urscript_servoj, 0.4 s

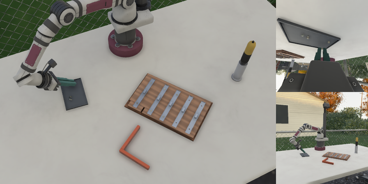R joints 70 68 66 -31 111 -30, 138 -316 32, -16 68 -71, -98 -22 1, 6. Camera 942 -368 1071, -51 23 -83, 42 91 0
servoj([1.2196, 1.1837, 1.1443, -0.5399, 1.9351, -0.5248])
rq_move(235)

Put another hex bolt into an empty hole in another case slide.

servoj([1.0289, 0.9833, 1.4248, -0.4384, 1.6869, -0.2966])
rq_move(243)
